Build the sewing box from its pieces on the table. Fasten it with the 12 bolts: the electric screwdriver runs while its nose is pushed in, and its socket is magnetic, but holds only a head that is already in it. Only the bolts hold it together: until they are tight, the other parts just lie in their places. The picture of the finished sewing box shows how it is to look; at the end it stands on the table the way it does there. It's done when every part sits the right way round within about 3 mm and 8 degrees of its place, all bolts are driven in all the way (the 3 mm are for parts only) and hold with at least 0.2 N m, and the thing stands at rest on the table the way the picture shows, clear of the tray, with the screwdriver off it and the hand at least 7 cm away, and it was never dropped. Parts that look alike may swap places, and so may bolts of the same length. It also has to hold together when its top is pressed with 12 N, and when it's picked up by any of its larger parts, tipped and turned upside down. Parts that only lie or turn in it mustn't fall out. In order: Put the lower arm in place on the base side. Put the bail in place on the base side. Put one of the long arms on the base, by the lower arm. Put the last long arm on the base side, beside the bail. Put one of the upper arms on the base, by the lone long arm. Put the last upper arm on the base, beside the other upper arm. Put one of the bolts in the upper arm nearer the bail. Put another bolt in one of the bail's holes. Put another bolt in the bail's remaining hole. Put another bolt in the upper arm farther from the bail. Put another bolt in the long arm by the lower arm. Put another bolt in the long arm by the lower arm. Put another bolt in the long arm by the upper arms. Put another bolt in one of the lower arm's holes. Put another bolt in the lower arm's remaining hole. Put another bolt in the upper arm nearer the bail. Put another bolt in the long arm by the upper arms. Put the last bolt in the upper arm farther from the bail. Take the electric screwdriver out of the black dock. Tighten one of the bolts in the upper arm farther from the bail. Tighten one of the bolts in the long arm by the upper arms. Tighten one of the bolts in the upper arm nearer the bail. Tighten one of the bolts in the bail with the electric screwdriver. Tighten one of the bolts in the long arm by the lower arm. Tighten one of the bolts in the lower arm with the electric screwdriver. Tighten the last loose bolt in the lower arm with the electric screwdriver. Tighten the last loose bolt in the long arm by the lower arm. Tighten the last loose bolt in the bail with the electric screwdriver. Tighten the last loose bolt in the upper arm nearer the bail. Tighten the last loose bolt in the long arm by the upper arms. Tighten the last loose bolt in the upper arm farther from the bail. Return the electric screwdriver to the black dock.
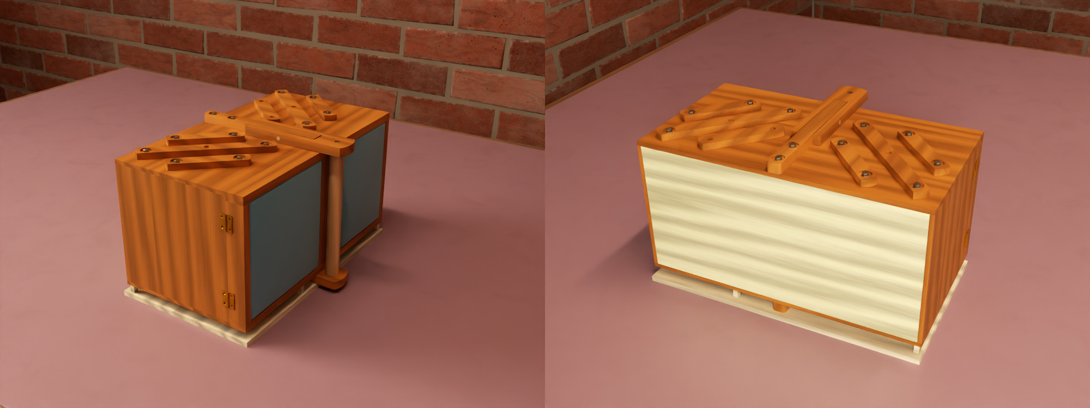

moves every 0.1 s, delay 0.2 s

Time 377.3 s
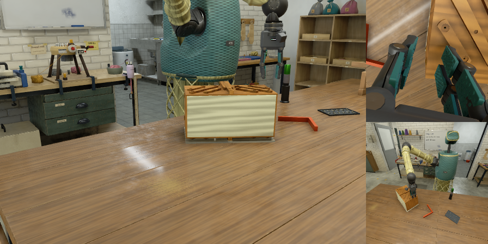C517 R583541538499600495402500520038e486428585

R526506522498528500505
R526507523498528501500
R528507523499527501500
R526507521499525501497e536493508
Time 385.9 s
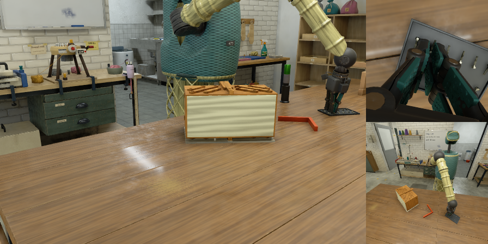C517 R670590602496598520598500522006e596445618

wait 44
R500493500
R499481499501500500500
R492473493504502501500
R481474484508506502500
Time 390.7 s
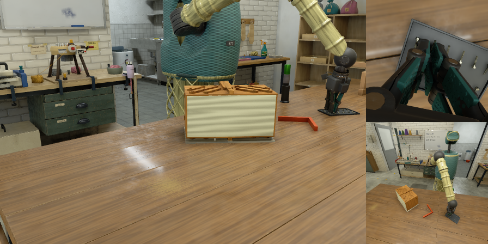C517 R670589602496598520598500522006e595445618

R472476475511509502500
R467475470514510502500
R465473469515510502500
R465473469515510502500
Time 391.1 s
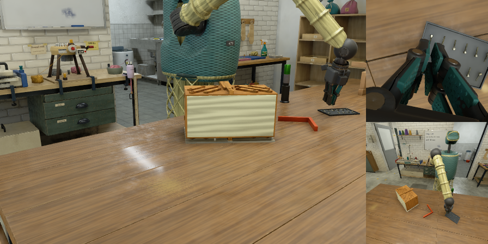C517 R664578596496595530599500515006e586439611

R465475470515510501500
R464476470515510501500e454506468
R464477470515510500500
R465479470515511499500
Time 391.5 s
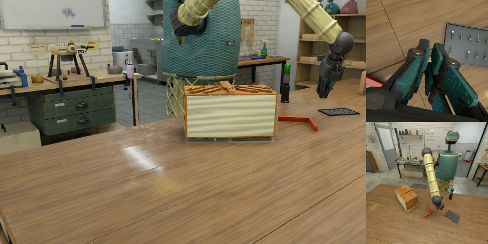C517 R649566583500587549600500500006e568438597

R465480469515511499500
R463481469515510499500
R464482470514510498500
R468485473512509498500
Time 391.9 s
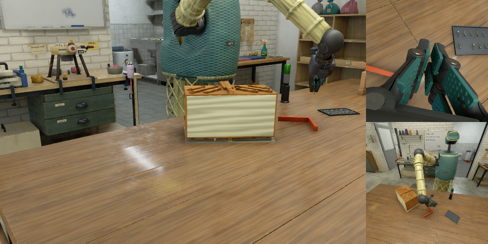C517 R634557570510574566599500484006e548441586

R475489479509507498500
R483493485507504499500
R485493486506504499500
R480492482507506498500
